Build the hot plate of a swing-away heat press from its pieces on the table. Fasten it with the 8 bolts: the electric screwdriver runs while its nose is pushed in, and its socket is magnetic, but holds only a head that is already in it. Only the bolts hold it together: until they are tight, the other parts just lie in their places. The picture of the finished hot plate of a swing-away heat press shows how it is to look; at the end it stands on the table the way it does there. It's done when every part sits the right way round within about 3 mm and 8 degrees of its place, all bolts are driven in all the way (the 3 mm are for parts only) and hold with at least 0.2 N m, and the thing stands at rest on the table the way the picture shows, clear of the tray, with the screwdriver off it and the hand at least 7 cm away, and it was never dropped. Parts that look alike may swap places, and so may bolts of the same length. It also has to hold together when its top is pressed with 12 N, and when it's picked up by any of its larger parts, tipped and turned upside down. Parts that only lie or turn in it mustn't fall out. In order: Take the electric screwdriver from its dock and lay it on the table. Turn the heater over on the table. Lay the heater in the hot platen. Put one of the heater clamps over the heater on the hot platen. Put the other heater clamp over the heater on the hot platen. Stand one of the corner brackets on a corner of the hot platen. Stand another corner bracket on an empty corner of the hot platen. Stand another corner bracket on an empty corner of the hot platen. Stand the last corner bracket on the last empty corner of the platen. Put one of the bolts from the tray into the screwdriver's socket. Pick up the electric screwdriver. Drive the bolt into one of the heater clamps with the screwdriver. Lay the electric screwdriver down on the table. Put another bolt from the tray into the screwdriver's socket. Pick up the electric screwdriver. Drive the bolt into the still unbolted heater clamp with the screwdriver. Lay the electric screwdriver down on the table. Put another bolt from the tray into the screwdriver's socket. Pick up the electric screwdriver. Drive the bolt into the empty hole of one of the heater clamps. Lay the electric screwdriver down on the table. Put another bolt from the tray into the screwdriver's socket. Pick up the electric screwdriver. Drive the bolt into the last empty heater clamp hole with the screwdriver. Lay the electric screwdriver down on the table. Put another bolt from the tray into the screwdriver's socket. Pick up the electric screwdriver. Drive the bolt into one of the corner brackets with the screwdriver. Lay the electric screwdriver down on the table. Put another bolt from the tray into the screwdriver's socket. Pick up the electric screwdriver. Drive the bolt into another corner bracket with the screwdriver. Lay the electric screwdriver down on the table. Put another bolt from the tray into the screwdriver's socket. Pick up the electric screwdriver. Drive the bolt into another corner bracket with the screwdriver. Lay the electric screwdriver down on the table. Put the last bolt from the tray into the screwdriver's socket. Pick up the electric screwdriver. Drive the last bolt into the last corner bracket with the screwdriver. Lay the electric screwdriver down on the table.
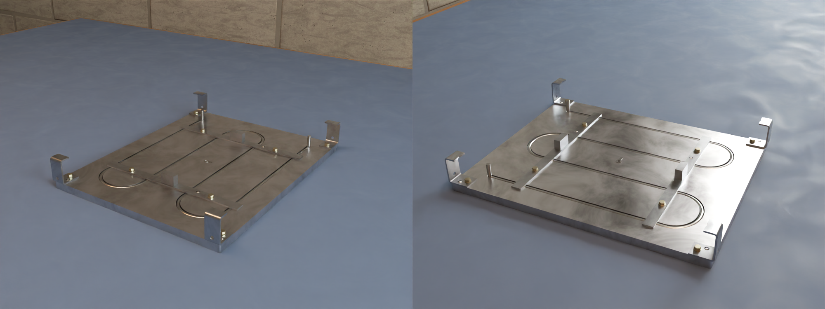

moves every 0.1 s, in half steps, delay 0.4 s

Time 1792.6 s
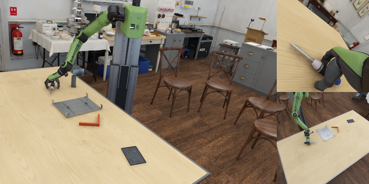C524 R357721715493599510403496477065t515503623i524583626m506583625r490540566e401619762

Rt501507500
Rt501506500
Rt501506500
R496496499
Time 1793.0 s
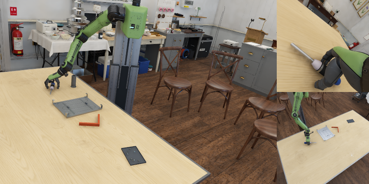C524 R357721715493599510403496477062t515506624i524583626m506583625r490540566e401619762

R498486500500500502500t501506500
R498472498497500504500
R500456498497498506500t500498500
R500450500497498506500t500496500
R502456500497498506500
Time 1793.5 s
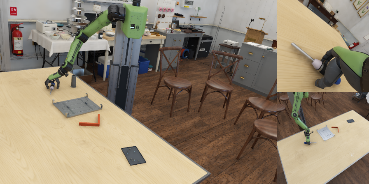C524 R358721715493599510403496477058t515510624i524583626m506583625r490540566e401619762

R502468500
R502484500
hold
R500500500500500500500
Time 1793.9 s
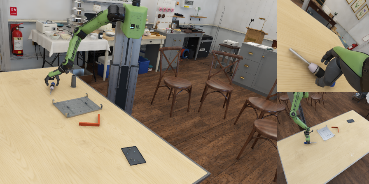C524 R357713715490599508403492476056t515512624i524583626m506583625r490540566e396612765

hold
hold
hold
hold
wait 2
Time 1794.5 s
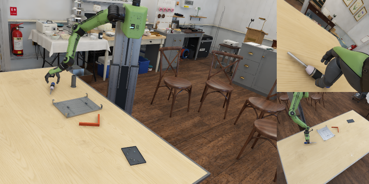C524 R357709715489599507403491476058t515511624i524583626m506583625r490540566e393608766

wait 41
Rt500502500i499498500m500499500
Rt501514495i496491502m499490497
Rt503527482i494479502m499470481
Rt505529466i495475500m499465462
Rt504518465i498478498m500474459
Rt502507474i499486498m500490474
Rt501502489i499494499m501497490
Rt500501496i500495498m501499494
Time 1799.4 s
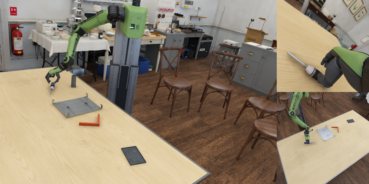C524 R357709715489599507403491476018t518532614i519569628m506561613r490540566e393608766

Rt500500498i500496499m501500495
hold
Ri500498500
Ri500499500
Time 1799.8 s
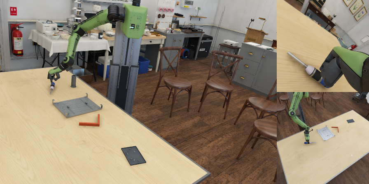C524 R357709715489599507403491476000t521545582i517551626m506543579r490540566e393608766

hold
hold
hold
hold
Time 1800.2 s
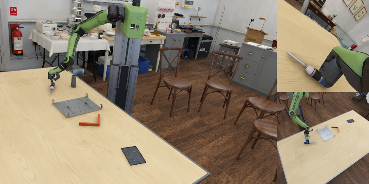C524 R357709715489599507403491476000t521544580i517547624m506543574r490540566e393608766

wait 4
R502498498
R505492483500496500500
R509486461500490502500
R517478434502484502500
R529472414502478502500
R535468403500476502500
R537470401500476502500
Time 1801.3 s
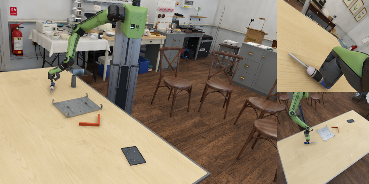C524 R358708713488599507404490474000t521544580i517547624m506543574r490540566e393608765

R541472404498476502500
R545474404496478499500
R548474407496480499500
R554474410496480499500
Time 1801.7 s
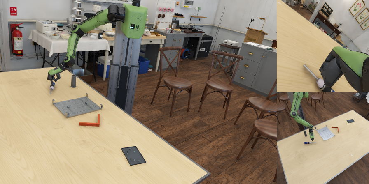C524 R363703695485599506409489460000t521544580i517547624m506543574r490540566e393609760

R556474410494480497500
R554474410494480497500
R556474412494480497500
R560472411494480497500
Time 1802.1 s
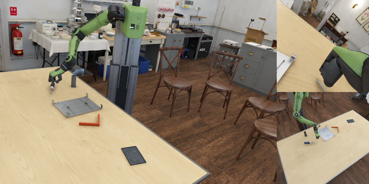C524 R372697675485599502417488446000t521544580i517547624m506543574r490540566e395615753

R562472413494482497500
R561474415494482497500
R561472419494482497500
R560470421494482499500
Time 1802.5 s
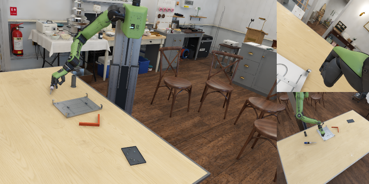C524 R384692656487599496425488435000t521544580i517547624m506543574r490540566e401621745

R552474434496484499500
R541482450496488499500
R523490473498494500500
hold
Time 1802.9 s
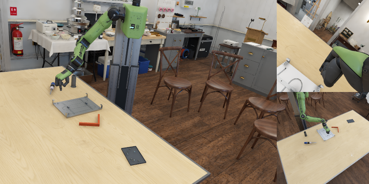C524 R396686638490599491434486426000t521544580i517547624m506543574r490540566e409628734

R502498500
hold
R500500500
hold
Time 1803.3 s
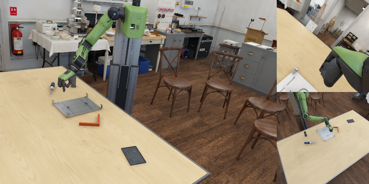C524 R403683629491599489439485422000t521544580i517547624m506543574r490540566e415631727

R502500498 B503500503
R511498494500496500500 B510500513
R528500480500492500500 B521500526
R547500465500490498500 B532501540
R556502459502488498500 B542502551
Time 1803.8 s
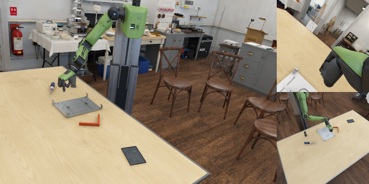C524 R403683629491599489439485422000t521544580i517547624m506543574r490540566e416631727

R559500463502488498500 B549502561
R553498473500488498500 B555503568
R545498483500490498500 B559504575
R540498489500492498500 B560504577
